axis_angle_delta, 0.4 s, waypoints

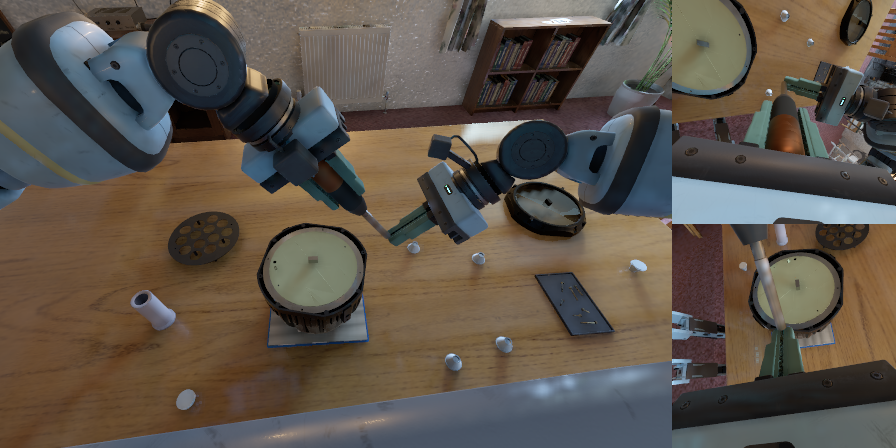R 429 -142 258, -1 71 -70, 100 0 -1, 2. L 429 -53 363, 1 -58 -81, 0 -81 58, 30. Base. Camera 154 -10 618, 65 -8 -75, -12 -99 0

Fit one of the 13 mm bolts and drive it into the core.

right position: 0.0 -0.1 -0.1; rotation: 0.98 -0.16 0.08 0.7; gripper: 0.0
left position: 0.0 -0.2 -0.3; rotation: 0.82 0.01 -0.57 0.2; gripper: 0.0
